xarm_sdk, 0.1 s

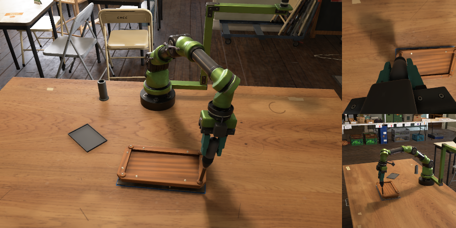R 540 212 213, 13 -9 -99, 11 -99 10, 35. Camera 1166 121 830, -79 -4 -61, -6 100 1
arm.set_servo_cartesian([540.0, 212.1, 213.5, 174.1, -6.9, 6.8])
arm.set_gripper_position(314)

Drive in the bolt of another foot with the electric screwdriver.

arm.set_servo_cartesian([537.0, 208.7, 214.0, 174.8, -7.9, 6.7])
arm.set_gripper_position(223)
